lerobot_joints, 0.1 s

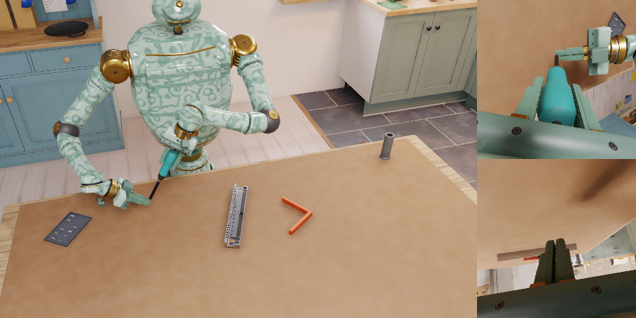R joints 8 47 -21 100 119 -81 121, 365 -215 59, 0 79 -62, -100 0 0, 2. L joints 64 8 -70 108 93 -99 99, 363 -115 215, 1 -49 -87, -35 -82 46, 37. Torso joints 344. Base. Camera 1577 -175 1108, -78 20 -60, 26 97 -1
{"right_j1.pos": 7.6, "right_j2.pos": 47.0, "right_j3.pos": -20.7, "right_j4.pos": 99.7, "right_j5.pos": 119.0, "right_j6.pos": -81.4, "right_j7.pos": 121.0, "right_grip.pos": 2, "left_j1.pos": 63.6, "left_j2.pos": 8.4, "left_j3.pos": -69.8, "left_j4.pos": 108.3, "left_j5.pos": 92.5, "left_j6.pos": -99.1, "left_j7.pos": 98.5, "left_grip.pos": 34, "t1.pos": 343.9, "forward.pos": 0.0, "left.pos": 0.0, "turn_left.pos": 0.0}

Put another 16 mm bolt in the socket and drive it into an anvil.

{"right_j1.pos": 7.6, "right_j2.pos": 46.9, "right_j3.pos": -20.6, "right_j4.pos": 99.9, "right_j5.pos": 119.5, "right_j6.pos": -81.3, "right_j7.pos": 121.0, "right_grip.pos": 3, "left_j1.pos": 62.9, "left_j2.pos": 8.2, "left_j3.pos": -70.0, "left_j4.pos": 108.1, "left_j5.pos": 91.5, "left_j6.pos": -98.4, "left_j7.pos": 98.0, "left_grip.pos": 25, "t1.pos": 343.9, "forward.pos": 0.0, "left.pos": 0.0, "turn_left.pos": 0.0}
